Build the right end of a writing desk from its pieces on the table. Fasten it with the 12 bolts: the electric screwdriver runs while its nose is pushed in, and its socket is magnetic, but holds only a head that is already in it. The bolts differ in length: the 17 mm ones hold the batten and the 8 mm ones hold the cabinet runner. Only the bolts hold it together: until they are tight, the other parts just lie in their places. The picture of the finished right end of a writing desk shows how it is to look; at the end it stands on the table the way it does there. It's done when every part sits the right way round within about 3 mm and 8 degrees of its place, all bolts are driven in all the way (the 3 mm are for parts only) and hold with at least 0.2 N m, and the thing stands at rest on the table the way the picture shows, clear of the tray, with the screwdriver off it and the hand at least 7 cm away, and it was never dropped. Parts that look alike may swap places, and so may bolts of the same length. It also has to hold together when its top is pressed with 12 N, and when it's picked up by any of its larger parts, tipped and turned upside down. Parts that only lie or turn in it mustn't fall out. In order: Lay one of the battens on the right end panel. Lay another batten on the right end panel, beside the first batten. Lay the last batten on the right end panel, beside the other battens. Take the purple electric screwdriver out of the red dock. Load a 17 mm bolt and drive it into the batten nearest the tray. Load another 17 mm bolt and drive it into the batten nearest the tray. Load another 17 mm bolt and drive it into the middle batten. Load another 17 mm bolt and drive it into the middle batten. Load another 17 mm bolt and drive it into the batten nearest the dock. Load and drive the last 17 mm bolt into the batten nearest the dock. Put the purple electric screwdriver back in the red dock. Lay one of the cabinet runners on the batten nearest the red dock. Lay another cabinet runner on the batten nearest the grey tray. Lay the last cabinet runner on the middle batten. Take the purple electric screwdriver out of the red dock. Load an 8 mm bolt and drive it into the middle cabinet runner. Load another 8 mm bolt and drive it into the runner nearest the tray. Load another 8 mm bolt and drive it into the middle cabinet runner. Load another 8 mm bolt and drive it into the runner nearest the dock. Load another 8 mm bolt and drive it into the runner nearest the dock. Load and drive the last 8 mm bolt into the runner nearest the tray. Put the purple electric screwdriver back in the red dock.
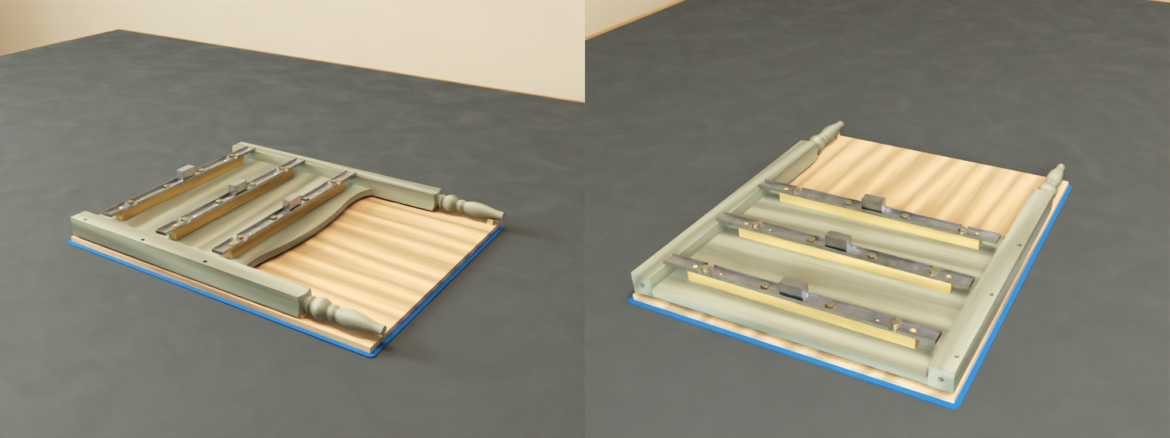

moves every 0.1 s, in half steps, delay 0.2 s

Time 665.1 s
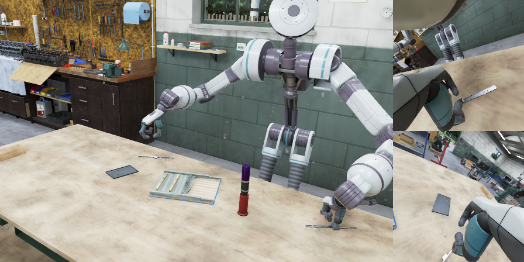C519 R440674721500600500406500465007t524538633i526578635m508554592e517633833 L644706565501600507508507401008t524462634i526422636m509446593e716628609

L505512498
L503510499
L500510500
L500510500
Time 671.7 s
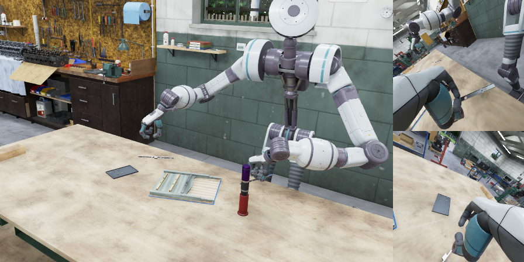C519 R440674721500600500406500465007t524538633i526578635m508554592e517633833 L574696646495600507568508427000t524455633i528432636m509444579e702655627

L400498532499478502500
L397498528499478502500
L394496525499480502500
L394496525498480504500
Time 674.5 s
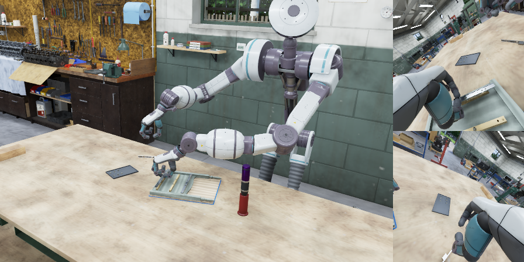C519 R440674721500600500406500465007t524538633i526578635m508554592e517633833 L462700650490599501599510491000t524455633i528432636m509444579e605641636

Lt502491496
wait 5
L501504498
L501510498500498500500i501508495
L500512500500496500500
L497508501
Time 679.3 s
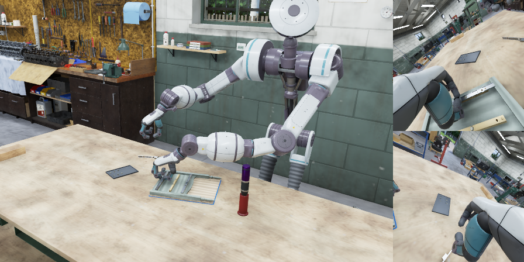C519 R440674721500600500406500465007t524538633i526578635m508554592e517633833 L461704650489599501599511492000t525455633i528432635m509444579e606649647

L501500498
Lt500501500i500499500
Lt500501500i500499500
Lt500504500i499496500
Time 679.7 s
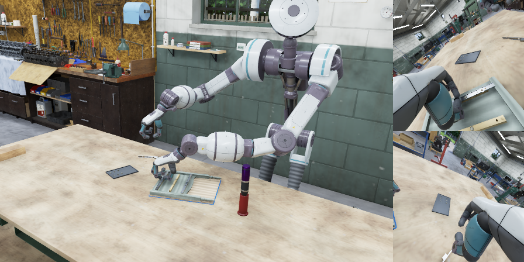C519 R440674721500600500406500465007t524538633i526578635m508554592e517633833 L461703650489599501599511492000t525456633i528430635m509444579e606648646

L500498500t500508501i499491500m500501505e499490487
L500494500t500506501m500500507
L498490499t500502500i499495500m500500507e498484479
L499490502i500499500m499500508e497482477
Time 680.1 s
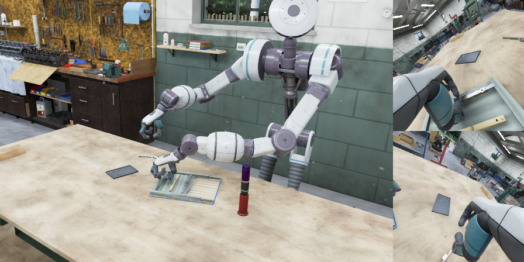C519 R439674721500600500406499465007t524538633i526578635m508554592e517633833 L461703649489599501599511492008t524463633i527423635m509445583e606647644

L500478500i500501500m499500506e499474469
L496470500m500501506e494468464
L481464498e479456469
L464468497e462444478
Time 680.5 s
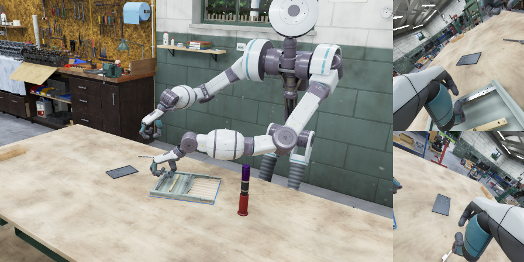C519 R439674721500600500406500465007t524538633i526578635m508554592e517633833 L461699650489599501599511492008t524462633i527422635m508445590e606644640

L443468496e441428491
L436478495e430422504
L444482499e439432510
L460486497e456452511
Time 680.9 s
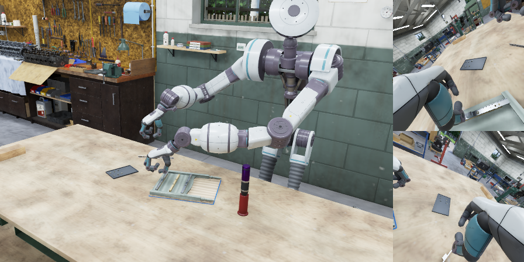C519 R440674721500600500406500465007t524538633i526578635m508554592e517633833 L450692649490599501599510492007t524462633i527422635m509446593e594628636

L481494498
hold
hold
hold
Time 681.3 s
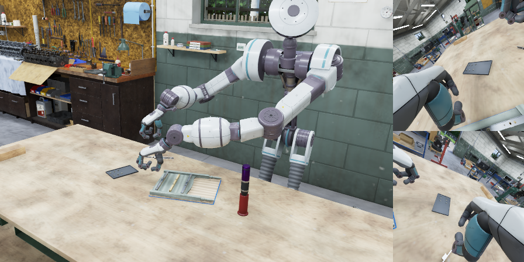C519 R440674721500600500406500465007t524538633i526578635m508554592e517633833 L445690648490599501599510492007t524462633i527422635m509446593e588621637

hold
hold
hold
hold
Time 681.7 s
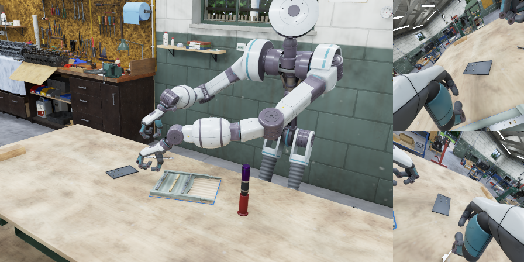C519 R440674721500600500406500465007t524538633i526578635m508554592e517633833 L445690648489599501599511492007t524462633i527422635m509446593e588621637

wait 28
R500498500 L501498498
R499490497500498500500 L503488497e502488486
R497484497500494500500 L510474493e508474468
R494486493500486500500 L522456486500498500500e518458447
R493498492500474500500 L537448477501494498500e530450430
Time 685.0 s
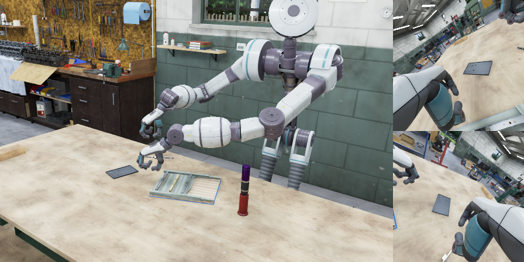C519 R439673721500600500407500464007t524538633i526578635m508554592e516633833 L446689648489599501599511492007t524462633i527422635m509446593e589621636

R492514490500462500500 L552440467501490498500
R490530489500452500500 L562438460502488496500e559470423
R490540489500446500500 L569438454503486497500
R490544489498444499500 L572440452503484497500
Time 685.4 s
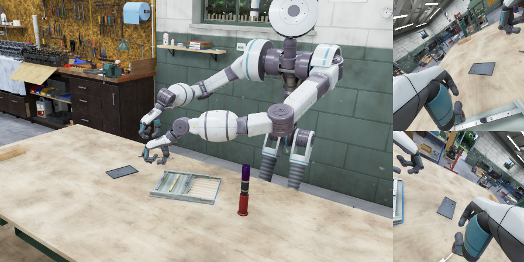C519 R437675718499600501420500440007t524538633i526578635m508554592e513626835 L456676642490599500599510499007t524462633i527422635m509446593e599611619

R490548489498444499500 L575444451502484496500e569476439
R489548486498444499500 L574442452502486496500
R488548488498444499500 L574446452502486496500
R487546490498446499500 L577454451502484496500
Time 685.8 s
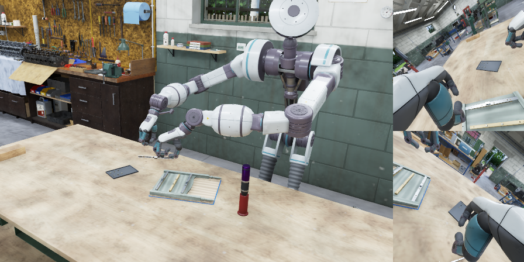C519 R435684716499600501450500413007t524538633i526578635m508554592e505616835 L472663632491600500599509510007t524462633i527422635m509446593e614606605

R489540491498450499500e472504465 L579454448502482496500e572496462
R492534490498460499500 L580456444502482496500
R497526492498472499500 L581460442502484496500
R497514497500482500500 L583460443500484496500
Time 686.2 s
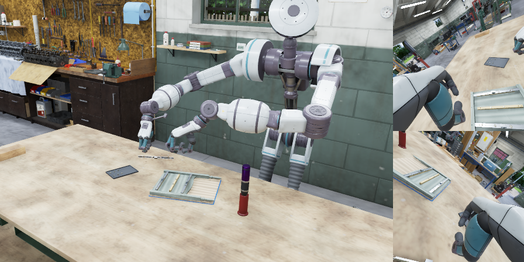C519 R433693713499600500484500401007t524538633i526578635m508554592e499615829 L489654621492600500597507523007t524462633i527422635m509446593e630605597

L584462446500482496500e574476468
L584468446502482496500
L585474444502482496500
L585480442502482495500e578482478
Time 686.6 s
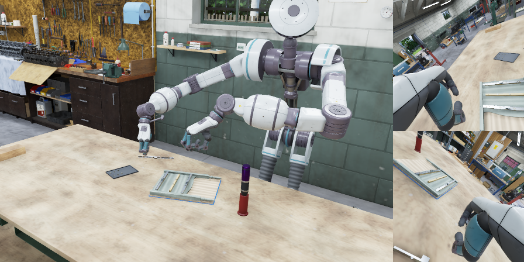C519 R433695713499600499492499400007t524538633i526578635m508554592e498617826 L504647611494600499594506533007t524462633i527422635m509446593e642603592

L585480442502482496500
L586482440502482496500
L588488441500482496500e580486488
L586490440500482496500
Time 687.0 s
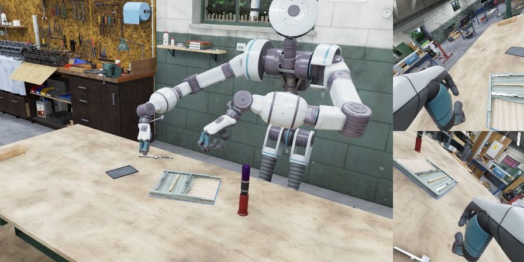C519 R433695713500600500492499400007t524538633i526578635m508554592e498617826 L525642598496600500588504547007t524462633i527422635m509446593e663599587

L585496442502482496500
L587504443502482496500e579488501
L588508441502482496500
L585508444502482496500
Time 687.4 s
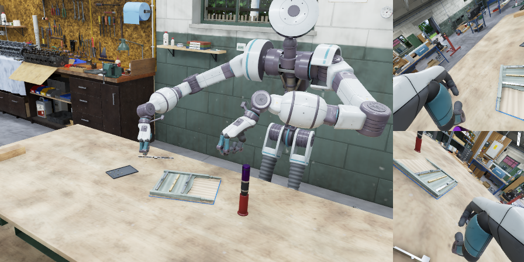C519 R433695713500600500492499400007t524538633i526578635m508554592e498617826 L543642586498600500581502558007t524462633i527422635m509446593e681597586

L577512451500484496500
L562508460499486497500e552490506
L541504472501490498500
L525502483501494498500
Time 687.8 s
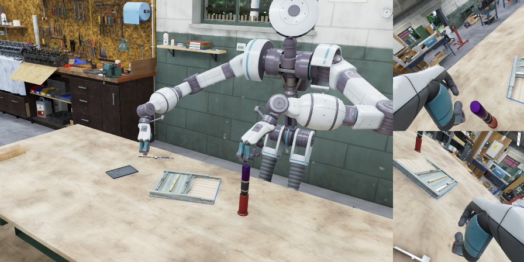C519 R433695713500600500492499400007t524538633i526578635m508554592e498617826 L558643577499600500574500567007t524462633i527422635m509446593e693596587

L510502492
hold
hold
hold
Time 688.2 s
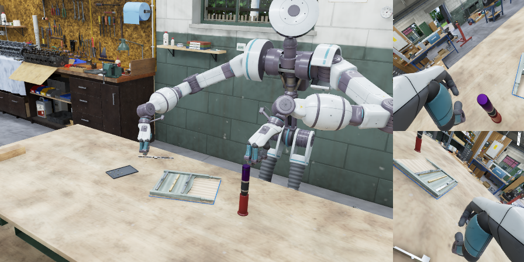C519 R433695713500600500492500400007t524538633i526578635m508554592e498616826 L563644573500600500572500570007t524462633i527422635m509446593e698595588

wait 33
Rt512506502i499508504m500501503
Rt541524500i496543511m498509533
Rt557546488i504576501m497557562
Rt549562470i510584482m497621538
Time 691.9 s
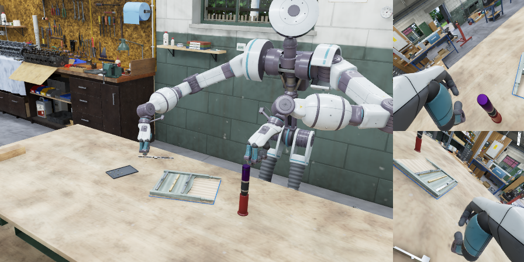C519 R433695713500600500492500400007t530541635i526582638m508555594e498616826 L563644573500600500572500570007t524462633i527422635m509446593e698595588

Rt517567457i511552480m497626499
Rt494549466i509522485m502583471
Rt485528481i505509491m502523485
Ri503507493m502506494
